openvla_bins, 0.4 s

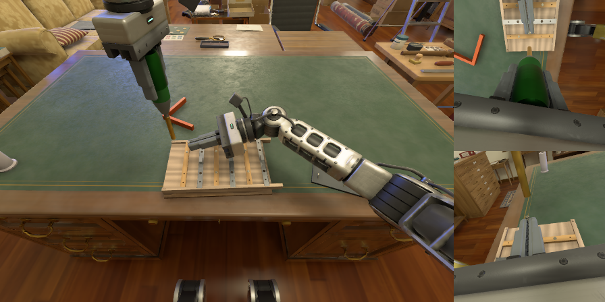R -85 -16 480, -96 27 8, -16 -75 64, 2. L -132 -121 352, 0 64 77, -21 75 -63, 38. Base. Head 0 50. Camera 463, 0 -64 -77

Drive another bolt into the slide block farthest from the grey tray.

113 130 128 128 116 134 0 128 128 128 128 128 128 0 128 128 128 128 128
